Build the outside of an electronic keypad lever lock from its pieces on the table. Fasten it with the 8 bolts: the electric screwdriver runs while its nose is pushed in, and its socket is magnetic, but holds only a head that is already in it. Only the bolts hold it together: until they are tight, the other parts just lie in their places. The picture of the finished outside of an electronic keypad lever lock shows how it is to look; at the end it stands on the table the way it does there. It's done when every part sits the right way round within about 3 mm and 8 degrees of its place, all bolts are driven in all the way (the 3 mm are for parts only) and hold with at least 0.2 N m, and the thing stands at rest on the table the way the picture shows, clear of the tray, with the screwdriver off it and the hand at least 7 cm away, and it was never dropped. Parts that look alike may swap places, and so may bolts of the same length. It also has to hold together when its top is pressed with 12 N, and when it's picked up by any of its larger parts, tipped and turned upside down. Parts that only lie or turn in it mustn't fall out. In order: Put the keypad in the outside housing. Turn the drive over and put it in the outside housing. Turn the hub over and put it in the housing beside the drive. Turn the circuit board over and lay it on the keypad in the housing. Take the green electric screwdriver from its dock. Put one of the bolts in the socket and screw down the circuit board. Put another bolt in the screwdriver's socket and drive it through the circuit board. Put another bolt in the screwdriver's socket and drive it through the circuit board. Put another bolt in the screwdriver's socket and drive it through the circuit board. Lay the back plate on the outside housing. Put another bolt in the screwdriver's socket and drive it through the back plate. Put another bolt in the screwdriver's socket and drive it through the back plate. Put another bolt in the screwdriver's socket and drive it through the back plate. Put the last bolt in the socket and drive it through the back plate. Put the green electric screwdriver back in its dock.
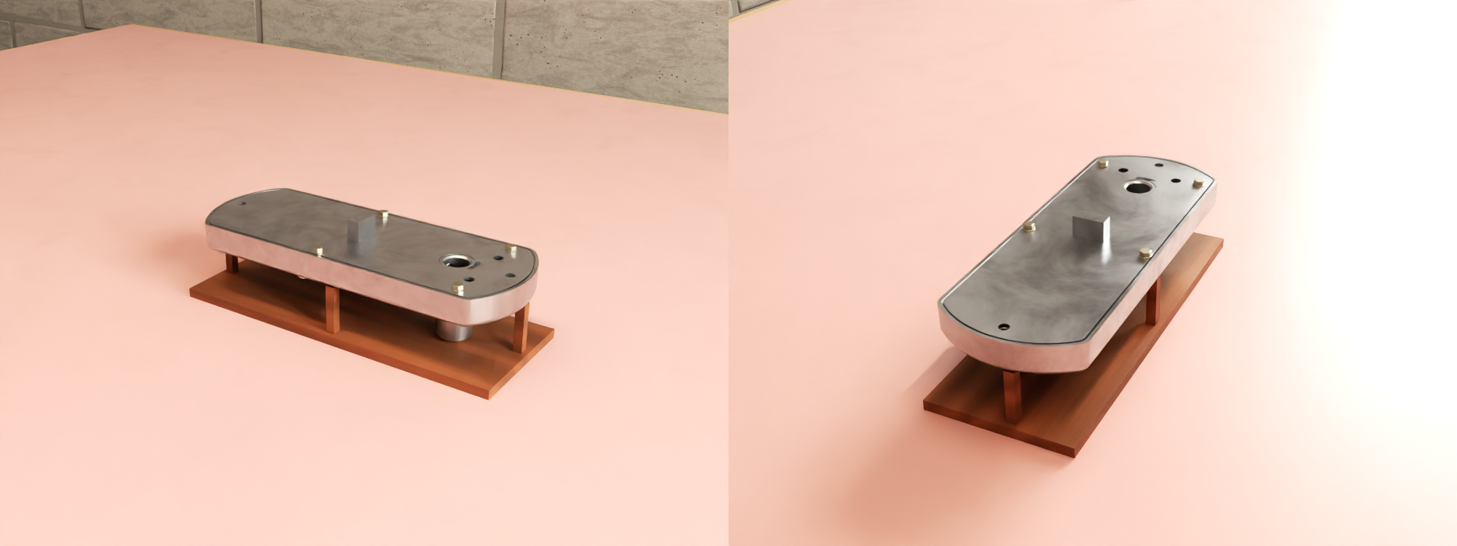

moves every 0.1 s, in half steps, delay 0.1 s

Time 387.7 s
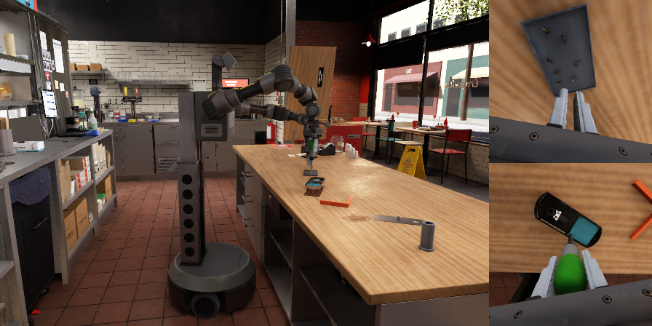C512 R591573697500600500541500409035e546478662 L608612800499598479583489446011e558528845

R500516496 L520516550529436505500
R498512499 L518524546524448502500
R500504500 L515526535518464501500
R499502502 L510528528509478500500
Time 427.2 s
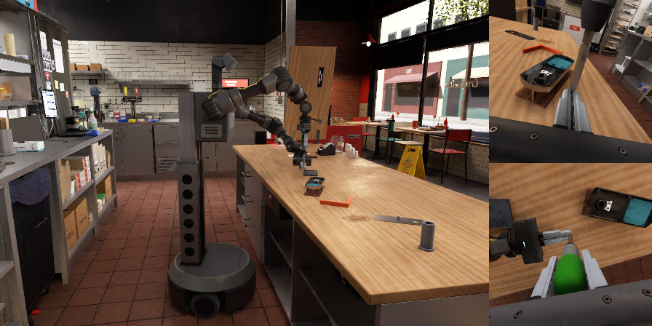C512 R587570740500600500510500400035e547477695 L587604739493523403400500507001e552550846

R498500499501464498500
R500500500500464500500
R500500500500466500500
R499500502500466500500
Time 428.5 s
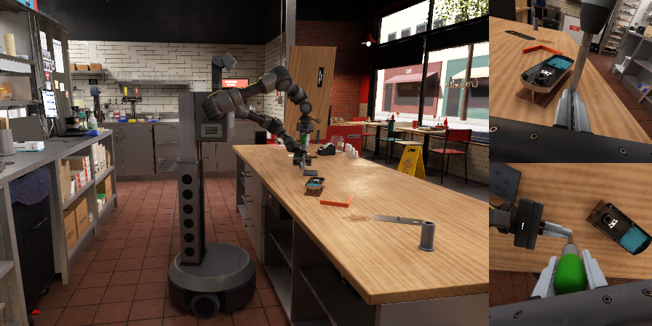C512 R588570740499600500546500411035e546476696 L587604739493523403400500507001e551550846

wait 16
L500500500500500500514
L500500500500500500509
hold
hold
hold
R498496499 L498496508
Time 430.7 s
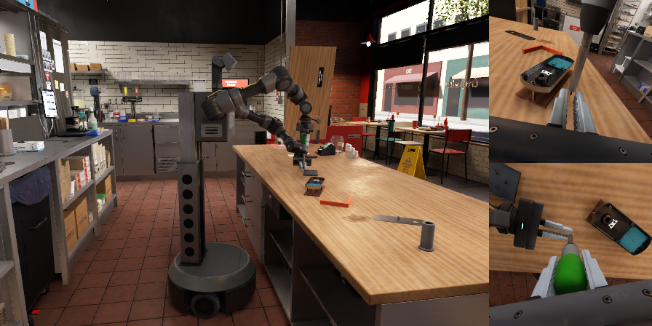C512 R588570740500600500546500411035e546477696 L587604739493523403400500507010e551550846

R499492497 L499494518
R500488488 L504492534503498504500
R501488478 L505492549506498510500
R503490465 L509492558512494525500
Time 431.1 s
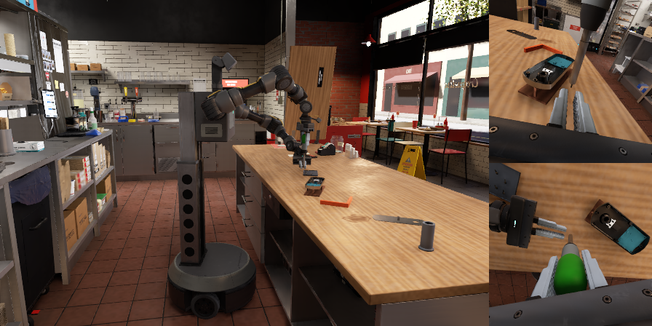C512 R588569738500600500546500411035e546476696 L588603744494524403400499506010e551549848

R507494454 L511496559520488538500
R508498448 L513502551526482553500
R508502443 L511508542531476560500
R508502440 L511512538532472566500
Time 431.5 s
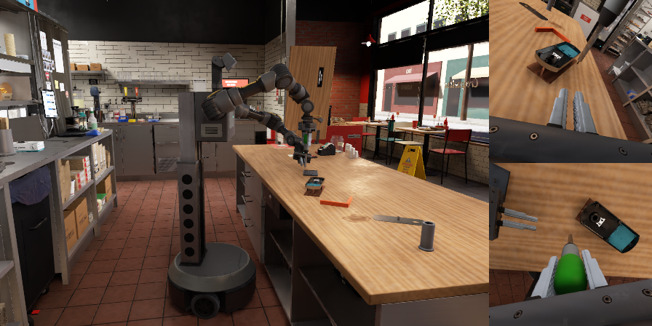C512 R589568729500600500546500411035e546474689 L590603755494535407405470495010e550543856

R508500440 L512512541535468565500
R508500440 L510512540535464565500
R510500440e502510451 L510510540536460563500
R512500440 L510510540535456560500
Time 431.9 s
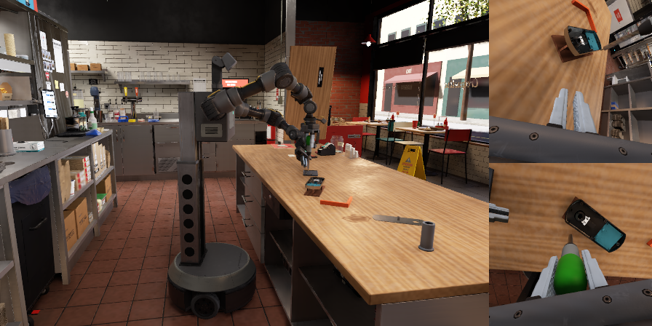C512 R591569717500600500546500411035e546474680 L592605763495553416431437464010e550537858

R512500440 L510510540534454558500
R512500440 L510510540534450555500
R508500440e499512452 L509510542535448553500e512470491
R508500440 L511508542535446549500
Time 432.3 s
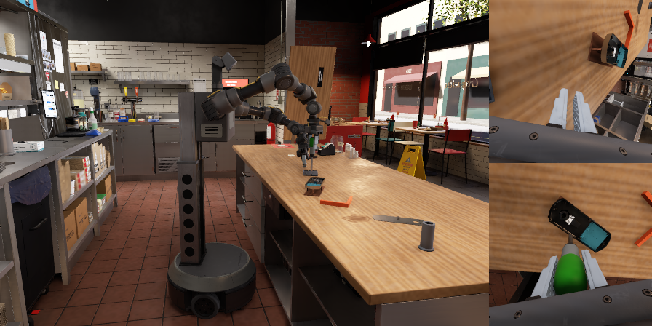C512 R593569705500600500546500411035e546476671 L594607771496570428476430433010e552532858

R509502439 L514510542534442546500
R510502440 L512512541533440543500
R507502442e495516456 L511510542534438542500
R505500441 L510508544533436539500
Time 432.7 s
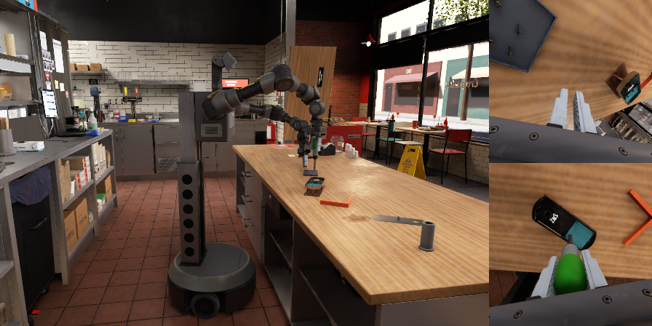C512 R595570693500600500546500411035e545478663 L597609779497583444526447420010e553528856

R504502438 L510508544534432534500
R507504442 L511508542532430529500
R506510451 L510508544531430526500
R505518462e499526472 L511508547532428525500
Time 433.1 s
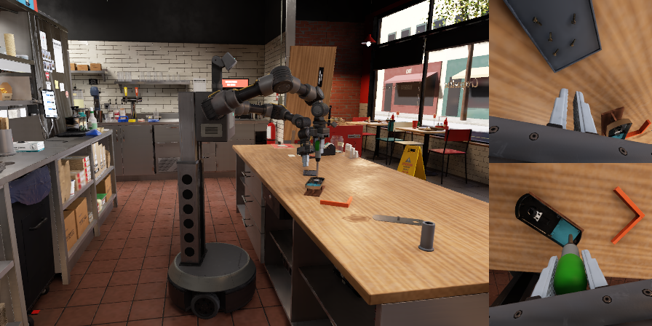C512 R596571682500600500546500411035e544480655 L599611788498593463571475434010e555526852

R504524472 L512508545532428520500
R502524483 L513506543533426516500
R501516494 L513506539530426512500e514492467
R499508502 L512510541528432506500e514488467
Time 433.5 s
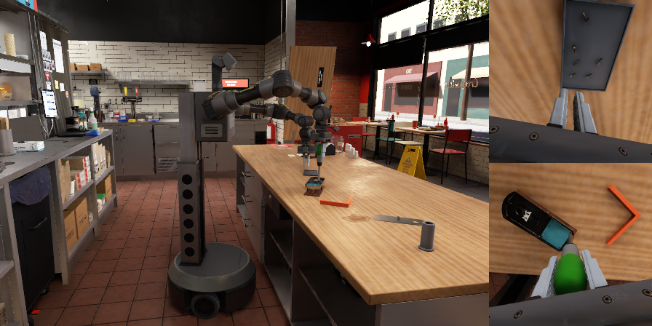C512 R597576677500600500546500411035e544485651 L601613797499598483597496475010e558525847

R501504503 L512516541526440503500e513488468
L509522537520454502500
L509528530513468501500
L506526522506484501500
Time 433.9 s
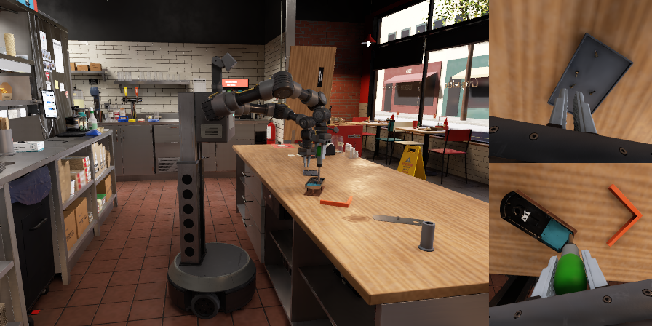C512 R597577677500600500546500411035e545486651 L604616804500600498599500513010e560524842

L501522514503494499500
L501512507
L500506504
hold
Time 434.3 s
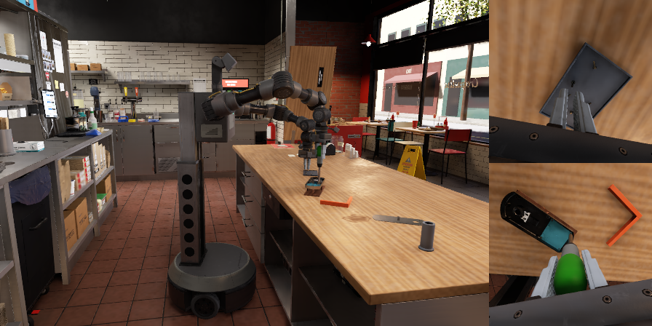C512 R597577677500600500546500411035e545486651 L604620807500600500598500517010e560526841

hold
hold
hold
hold
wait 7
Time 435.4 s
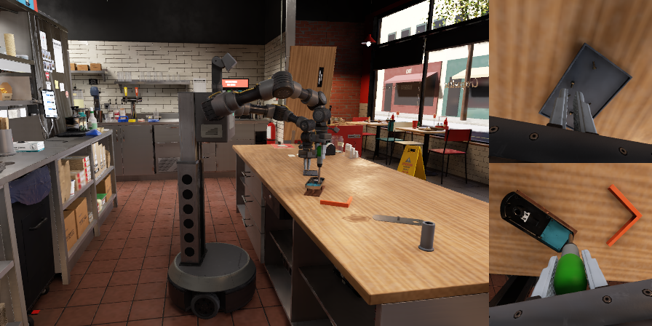C512 R597577677500600500546500411035e545486651 L604620807500600500598500517010e560527841

hold
hold
hold
hold
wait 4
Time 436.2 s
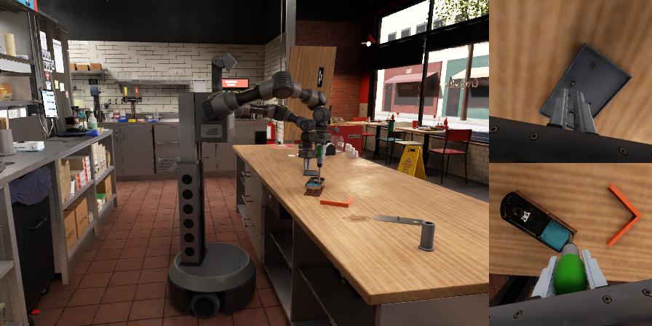C512 R597577677500600500546500411035e545486651 L604620807500600500598500517010e560527841

hold
hold
hold
hold
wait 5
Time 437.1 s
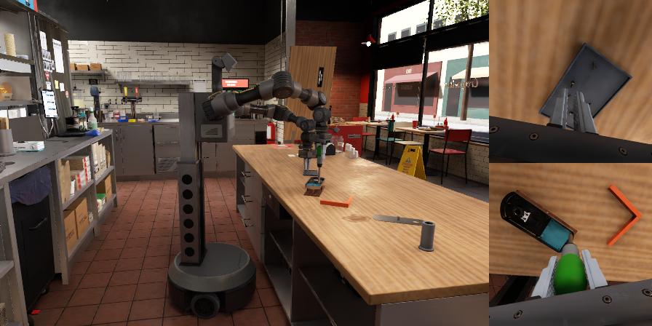C512 R597577677500600500546500411035e545486651 L604620807500600500598500517010e560527841

hold
hold
hold
hold
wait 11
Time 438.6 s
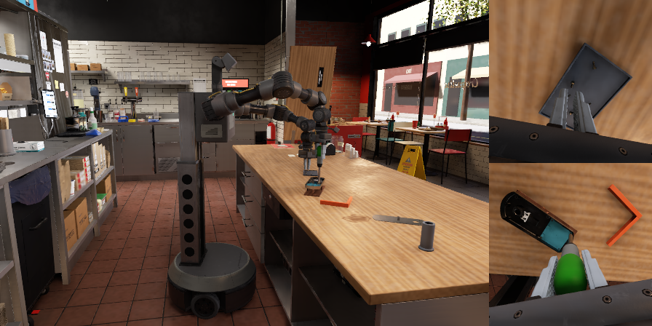C512 R597577677500600500546500411035e545486651 L604620807500600500598500517010e560527841

hold
hold
hold
hold
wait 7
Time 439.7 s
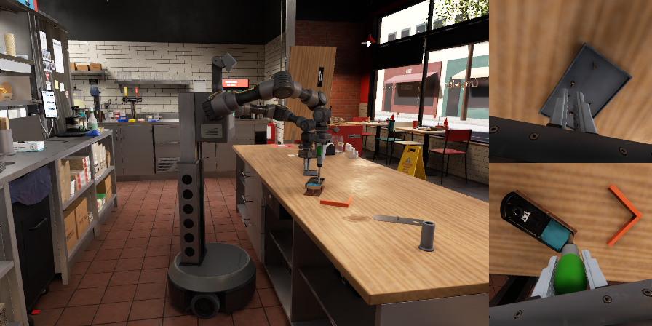C512 R597577677500600500546500411035e545486651 L604620807500600500598500517010e560527841

hold
hold
hold
hold
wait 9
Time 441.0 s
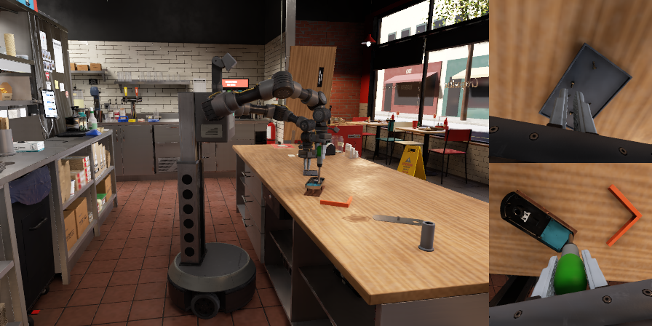C512 R597577677500600500546500411035e545486651 L604620807500600500598500517010e560527841

hold
hold
hold
hold
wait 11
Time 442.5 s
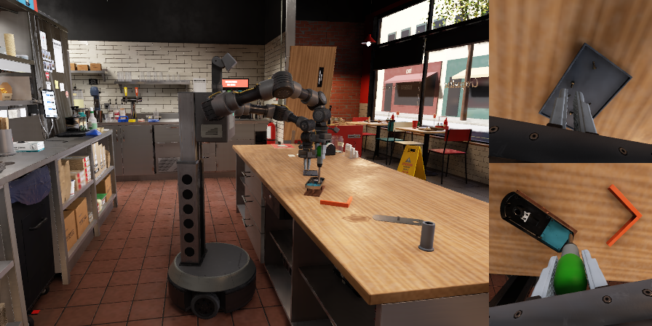C512 R597577677500600500546500411035e545486651 L604620807500600500598500517010e560527841

hold
hold
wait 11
R497502501
R497506501
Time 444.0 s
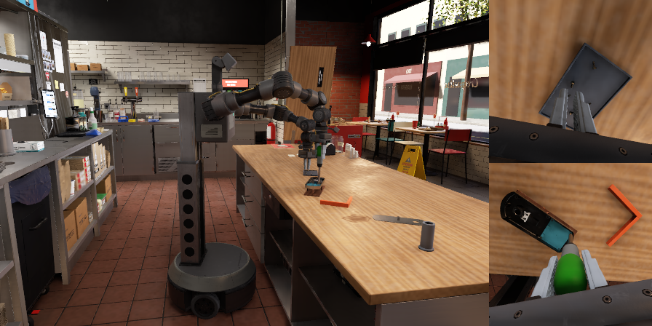C512 R597577677500600500546500411035e545486651 L604620807500600500598500517010e560527841

R500514500
R502518501
R500520500
R499516502 L500500500
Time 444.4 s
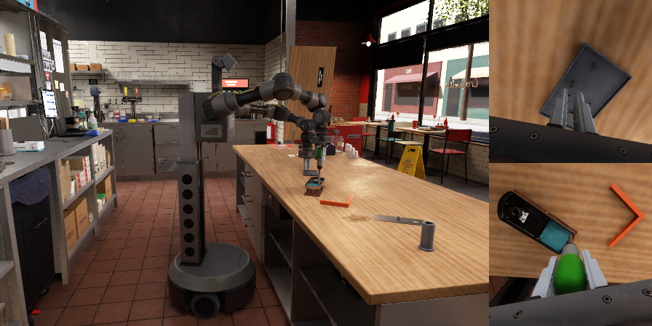C512 R598580677500600500546500411035e545488651 L604620807500600500598500517010e560527841

R499510502498500499500
R498504504
R499500502
R501500498502500501500
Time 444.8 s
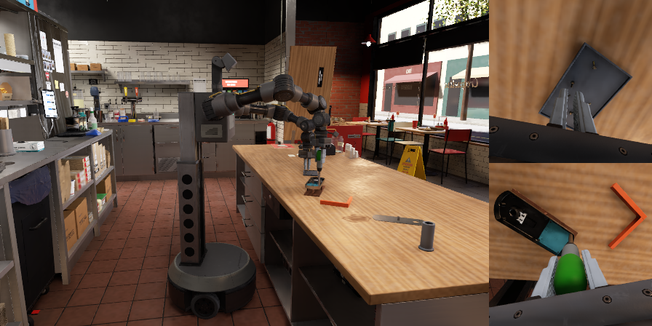C512 R597583677500600499546499411035e546490652 L604620807500600500598500517010e560527841

R499500497
R496502498
R496502498
R497504496500500500500
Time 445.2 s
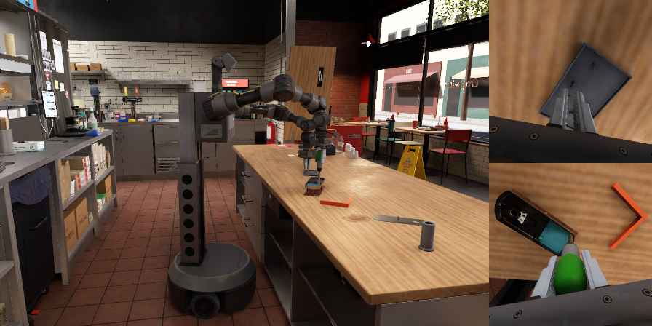C512 R597583677500600500546500411035e546490651 L604620807501600500598500517010e560527841

R499506497
R500510500
R502510501
R503508499
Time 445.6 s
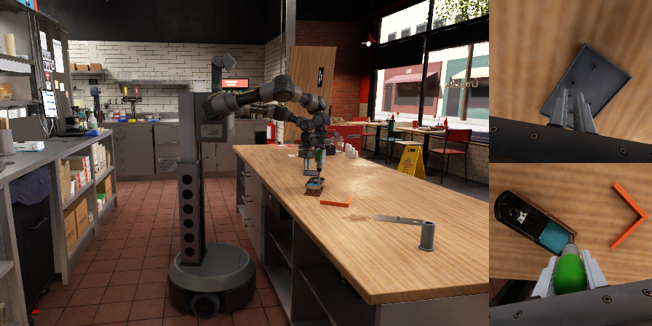C512 R597583677500600500546500411035e546490651 L604620807501600500598499517010e560527841

R502506501
R499506502
R496506500
R495506497
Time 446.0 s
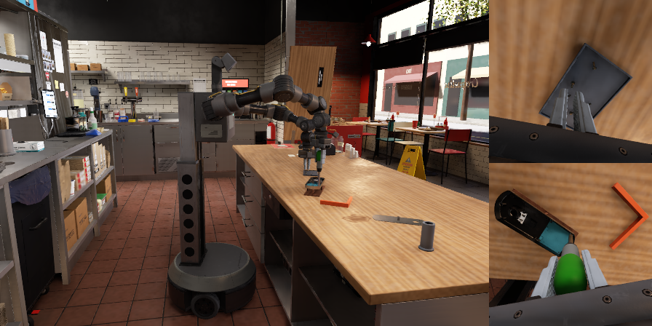C512 R597583677500600500546500411035e546490651 L604620807501600500598499517010e560527841

R498508495
R501508494
R503506495
R504504500
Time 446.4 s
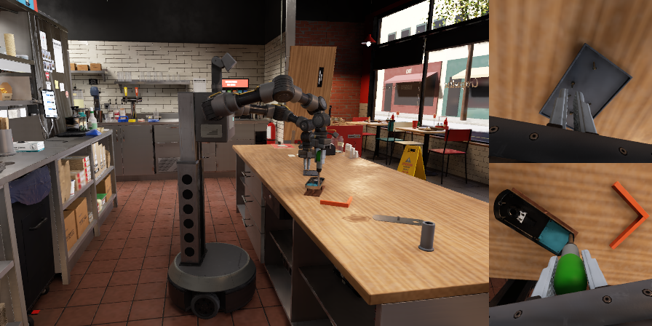C512 R597584677500600500546501411035e546491650 L604620807501600500598499517010e560527841

hold
R499502502
hold
hold
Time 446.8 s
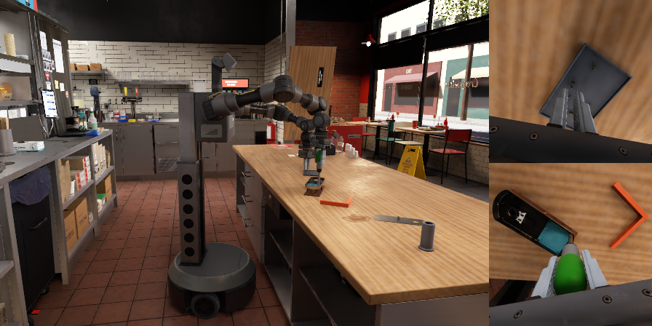C512 R597584677500600500546500411035e546491651 L604620807501600500598499517010e560527841

hold
hold
hold
hold
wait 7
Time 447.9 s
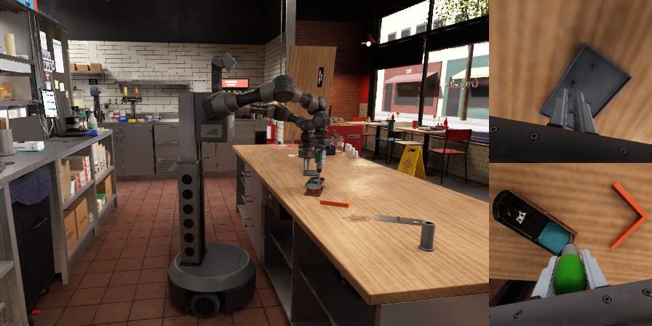C512 R597584677500600500546500411035e546491651 L604620807501600500598500517010e560527841

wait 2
R500500500
hold
R501498503501500498500
hold
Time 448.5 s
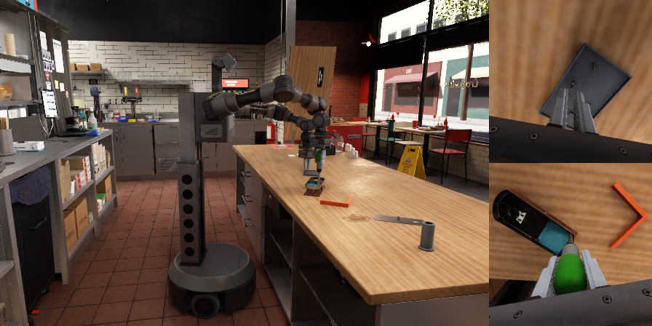C512 R597584677500600500546500411035e546491651 L604620807500600500598500517010e560527841

R501496503
R501496503
R501498503
R504500502
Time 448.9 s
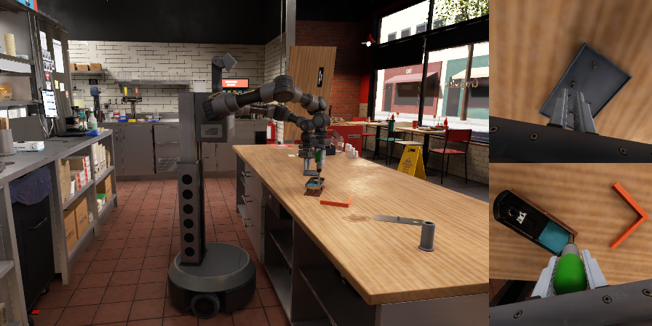C512 R597584677500600500546500411035e546490651 L604620807500600500599500517010e560527841

R504502502
hold
R502502505501500498500
R500502504
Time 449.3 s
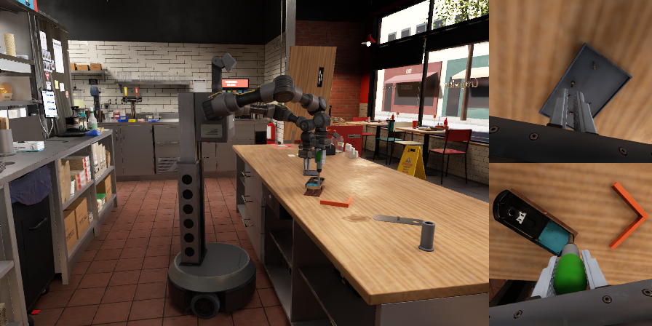C512 R597584677500600499546500411035e546491652 L604620807501600500599499517010e560527841

R497502501
R499500497
R502502496
R504502497
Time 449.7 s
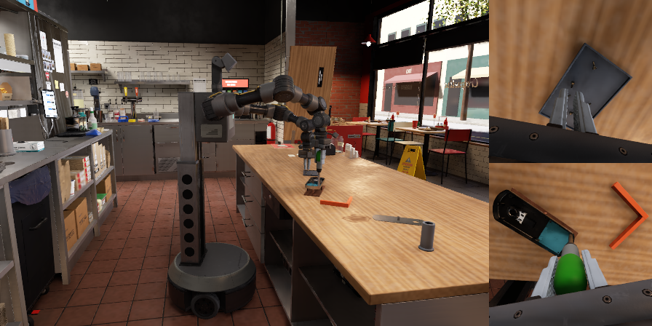C512 R597584677500600500546500411035e546491651 L604620807501600500598500517010e560527841

R504500502
R504500505
R503500504
R501500503
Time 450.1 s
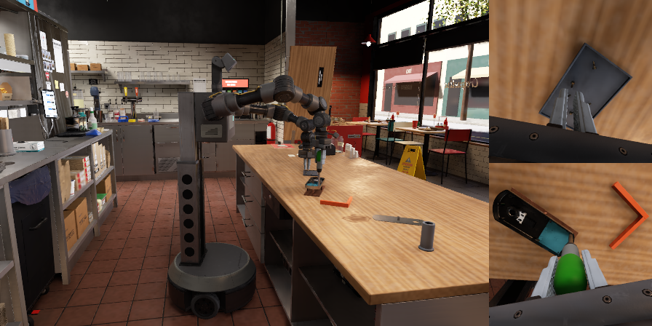C512 R597584677499600499546500411035e546491652 L604620807501600500598500517010e560527841

hold
R500500500
hold
hold
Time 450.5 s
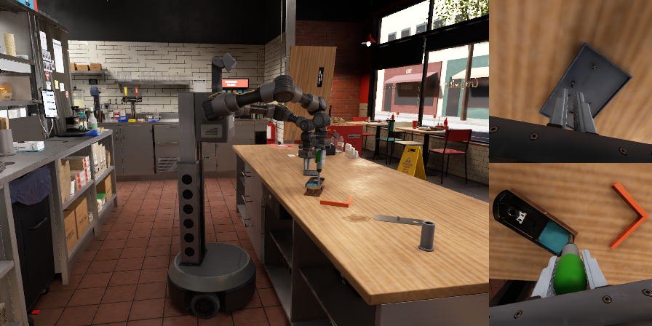C512 R597584677500600499546499411035e546491652 L604620807501600500598500517010e560527841

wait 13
R499496502
hold
R500494500
R500496500
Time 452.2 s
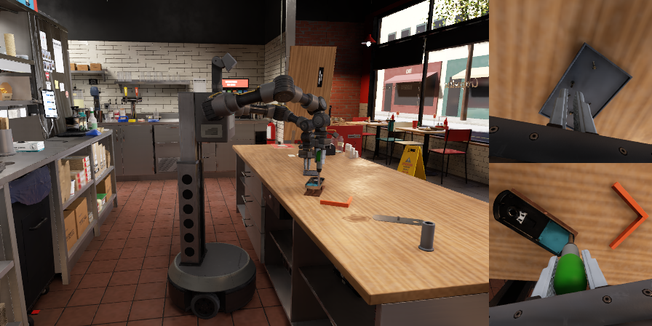C512 R597584677500600499546499411035e546490651 L604620807500600500598500517010e560527841

R502500501
R503504499
R504502500
R504500502
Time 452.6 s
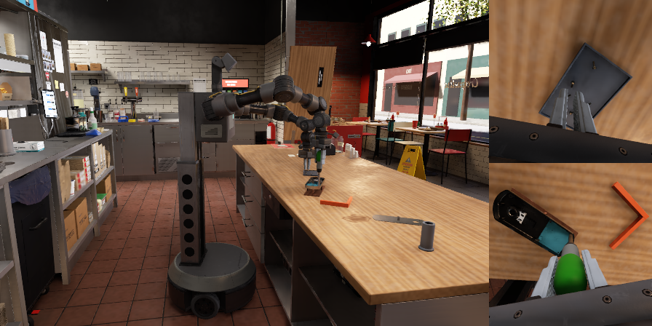C512 R597584677499600500546500411035e546491651 L604620807501600500598500517010e560527841

R500500504
R498500504
R497500501
R499500497
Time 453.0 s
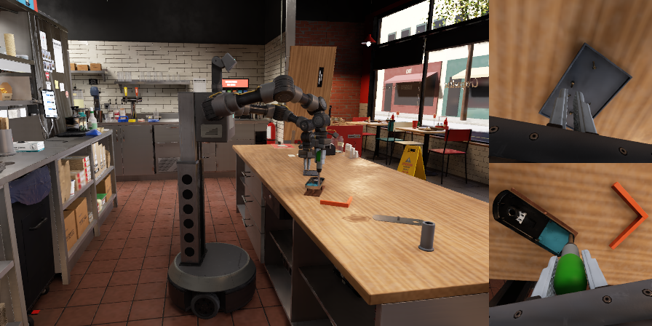C512 R597584677500600499546499411035e546491652 L604620807501600500598500517010e560527841

R503500495
R504500497
R504500500
R503500504
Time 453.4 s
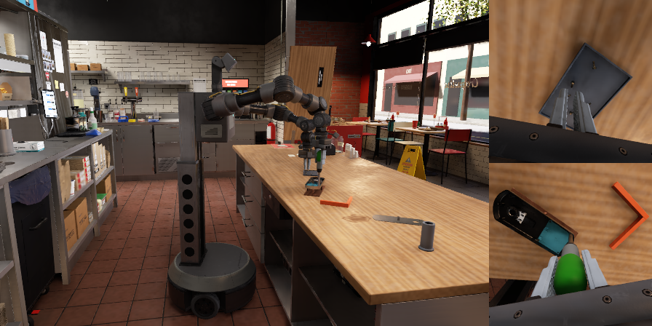C512 R597584677499600500546500411035e546491651 L604620807500600500598500517010e560527841

hold
hold
R500500500
hold
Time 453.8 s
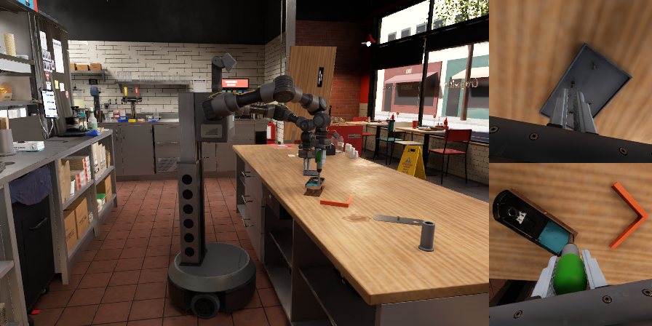C512 R597584677499600499546500411035e546491652 L604620807501600500598499517010e560527841

hold
R502500501
hold
hold
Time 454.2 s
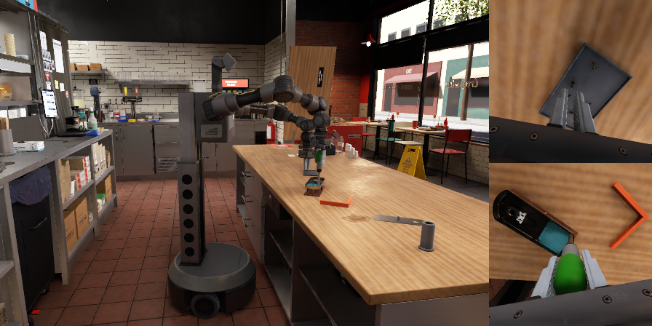C512 R597584677500600500546500411035e546491651 L604620807501600500598500517010e560527841

hold
hold
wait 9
R500498500
R500496500
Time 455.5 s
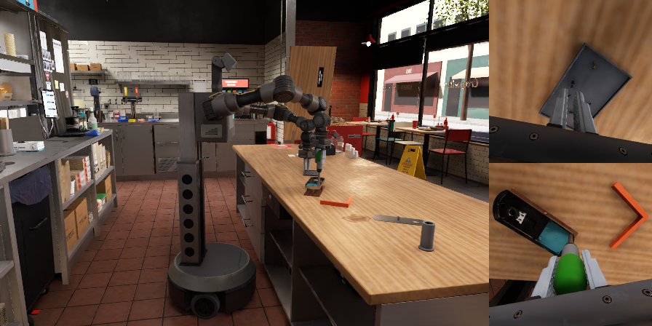C512 R597584677500600499546500411035e546491651 L604620807501600500598500517010e560527841

hold
hold
R502498501
R502500501
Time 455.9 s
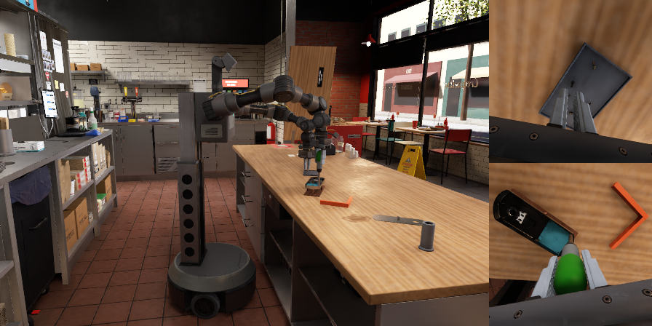C512 R597584677500600500546500411035e546491651 L604620807500600500598500517010e560527841

R504502502
R503500504
R502500505
R498500504
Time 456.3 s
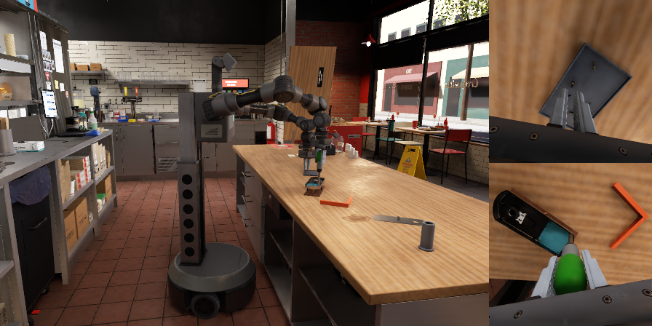C512 R598584677499600499546500411035e546491652 L604620807501600500598499517010e560527841

R497500501
R497500496
R502500496
R504500497
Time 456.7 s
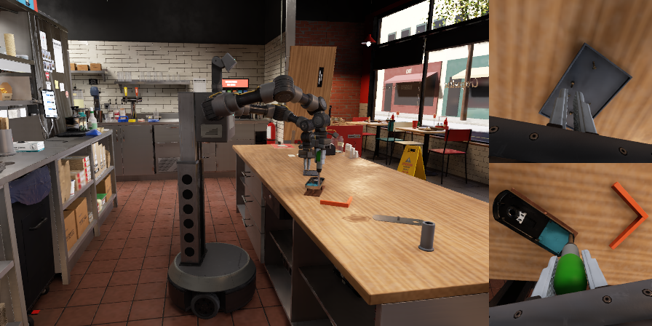C512 R597584677500600499546499411035e546491651 L604620807501600500598500517010e560527841

R504500500
R504502502
R501502503
hold
